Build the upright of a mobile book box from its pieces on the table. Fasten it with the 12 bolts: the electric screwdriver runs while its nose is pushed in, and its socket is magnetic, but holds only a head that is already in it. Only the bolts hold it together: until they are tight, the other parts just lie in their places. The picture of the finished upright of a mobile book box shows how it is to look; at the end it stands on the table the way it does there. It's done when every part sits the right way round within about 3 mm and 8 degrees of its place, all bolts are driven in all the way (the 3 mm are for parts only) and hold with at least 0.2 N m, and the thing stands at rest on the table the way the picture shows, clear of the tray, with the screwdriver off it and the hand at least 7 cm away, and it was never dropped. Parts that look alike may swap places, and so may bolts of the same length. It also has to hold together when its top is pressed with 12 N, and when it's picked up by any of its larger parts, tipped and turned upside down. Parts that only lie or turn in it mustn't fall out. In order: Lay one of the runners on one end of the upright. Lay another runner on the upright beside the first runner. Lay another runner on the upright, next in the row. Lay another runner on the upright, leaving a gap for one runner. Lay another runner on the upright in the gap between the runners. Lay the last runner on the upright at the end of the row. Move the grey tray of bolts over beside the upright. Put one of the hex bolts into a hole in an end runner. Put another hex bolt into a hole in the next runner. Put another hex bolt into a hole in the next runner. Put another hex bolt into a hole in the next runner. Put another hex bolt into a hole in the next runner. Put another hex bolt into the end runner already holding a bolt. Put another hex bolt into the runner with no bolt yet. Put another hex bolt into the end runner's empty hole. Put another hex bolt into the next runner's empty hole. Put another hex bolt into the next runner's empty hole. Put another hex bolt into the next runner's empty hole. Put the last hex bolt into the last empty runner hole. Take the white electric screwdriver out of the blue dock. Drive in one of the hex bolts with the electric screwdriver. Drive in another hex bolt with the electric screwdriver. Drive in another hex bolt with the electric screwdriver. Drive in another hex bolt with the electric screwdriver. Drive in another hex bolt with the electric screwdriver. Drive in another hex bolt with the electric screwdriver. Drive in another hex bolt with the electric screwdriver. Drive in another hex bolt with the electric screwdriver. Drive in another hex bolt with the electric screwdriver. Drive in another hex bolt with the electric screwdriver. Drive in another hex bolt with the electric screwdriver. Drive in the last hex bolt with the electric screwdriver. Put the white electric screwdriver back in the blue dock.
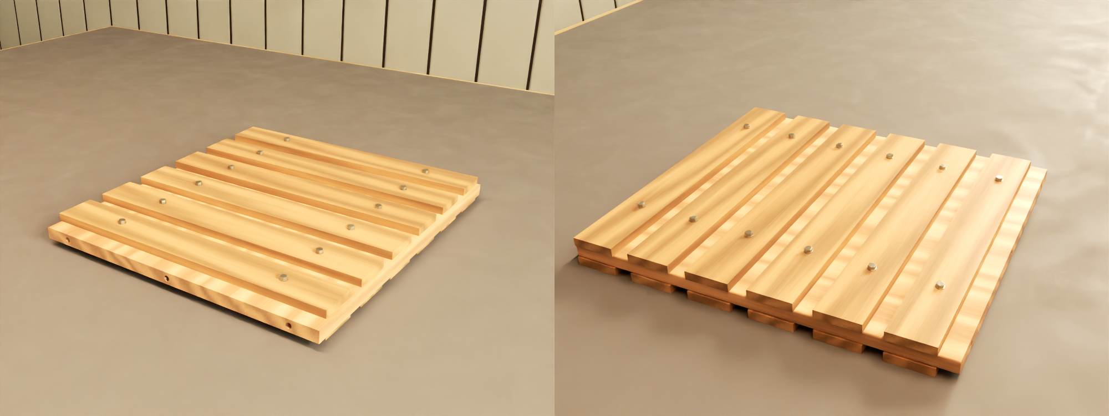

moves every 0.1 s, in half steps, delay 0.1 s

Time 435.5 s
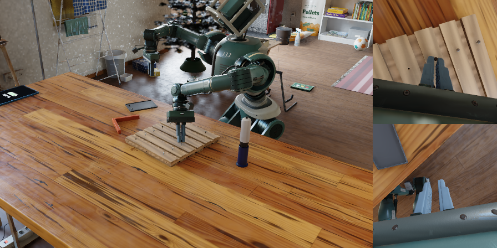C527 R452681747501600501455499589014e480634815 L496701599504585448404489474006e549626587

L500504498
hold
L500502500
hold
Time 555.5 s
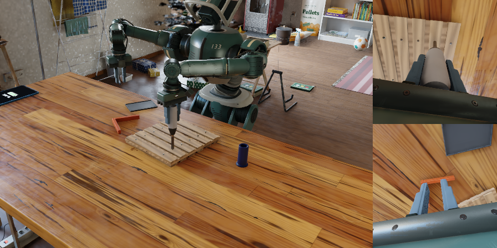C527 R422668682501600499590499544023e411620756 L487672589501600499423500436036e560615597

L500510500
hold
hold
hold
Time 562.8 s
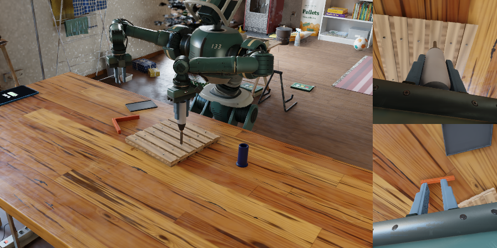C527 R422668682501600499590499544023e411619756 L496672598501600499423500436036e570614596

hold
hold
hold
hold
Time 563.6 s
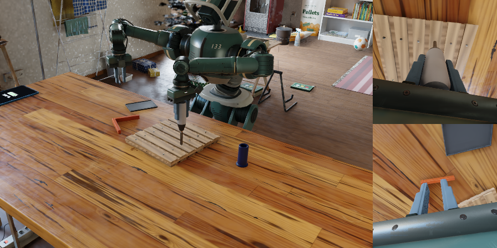C527 R422668682501600499590499544023e411619756 L496672598501600499423500436036e570614596

L500508500
L500510500
hold
hold
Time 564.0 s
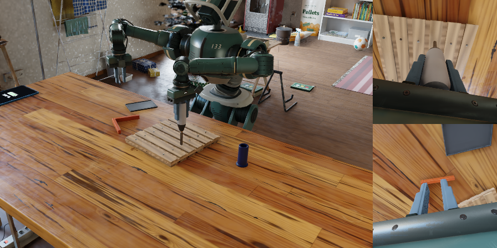C527 R422668682501600499590499544023e411619756 L496673598501600499423500436036e570614596

hold
hold
L500508498
hold
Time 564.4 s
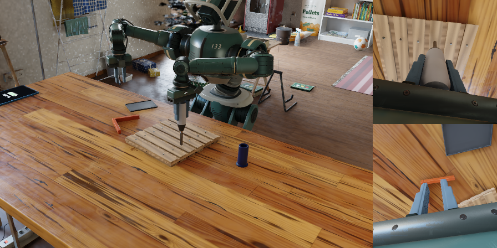C527 R422668682501600499590499544023e411619756 L496673598501600499423500436036e570614596

hold
L500508500
hold
hold
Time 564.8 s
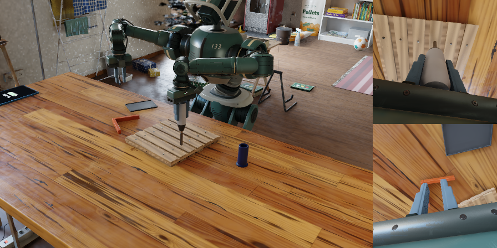C527 R422668682501600499590499544023e411619756 L496673598501600499423500436036e570614596

L500508498
hold
hold
L500510500
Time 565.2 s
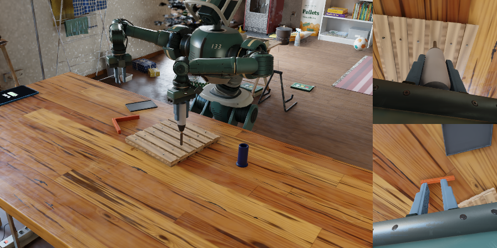C527 R422668682501600499590499544023e411619756 L496673598501600499423500436036e570614596

hold
hold
hold
L500510498
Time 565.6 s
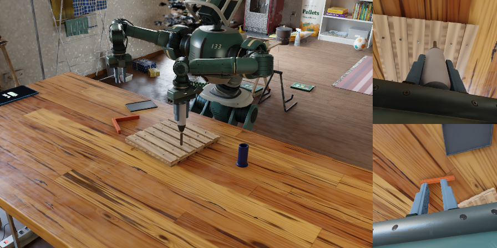C527 R422668682501600499590499544023e411619756 L496673598501600499423500436036e570614596

hold
hold
L500508500
hold
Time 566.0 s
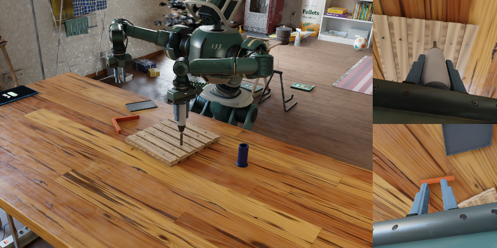C527 R422668682501600499590499544023e411619756 L496673598501600499423500436036e570614596

hold
L498508500
hold
hold
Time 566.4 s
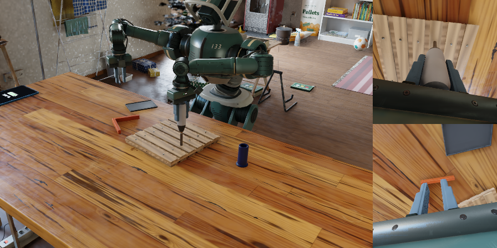C527 R422668682501600499590499544023e411619756 L495673598501600499423500436036e569614596

L500508500
hold
hold
hold
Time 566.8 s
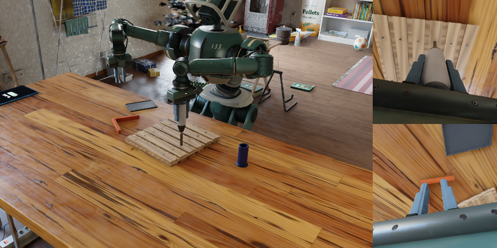C527 R422668682501600499590499544023e411619756 L495674598501600499423500436036e569614596

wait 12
L500502500
L498488500
L502478504
L513472517
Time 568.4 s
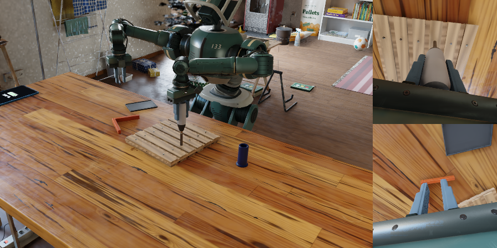C527 R422668681501600499590499544023e411619756 L495672598501600499423500436036e569614596

L527472529
L536486538e532484501
L534498538
L525504527
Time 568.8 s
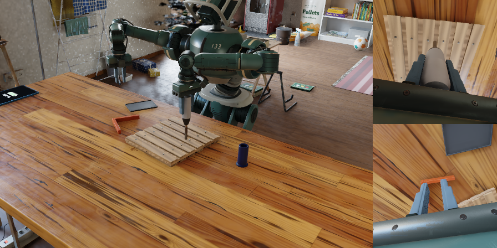C527 R422668681501600499590499544023e411619756 L501668605501600498423499436036e574611596

L513508515
L504508506
L500506502
L500504500
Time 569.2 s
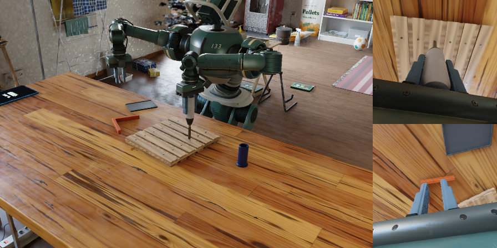C527 R422668681501600499590499544023e411619756 L504670608501600499423500436036e577612596

hold
L500500498
L500500496
L502500498
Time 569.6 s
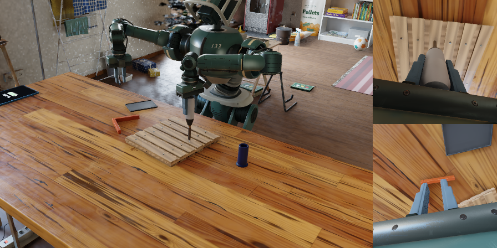C527 R422668682501600499590499544023e411619756 L504671607501600499423500436036e577612596

L504500500
L504500502
L502500504
L500500504
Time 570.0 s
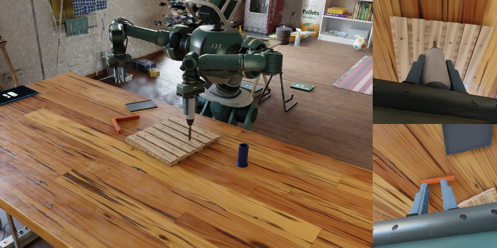C527 R422668681501600499590499544023e411619756 L504671607501600499423500436036e578612596

L496500504
L496500500
L496500498
L498500498
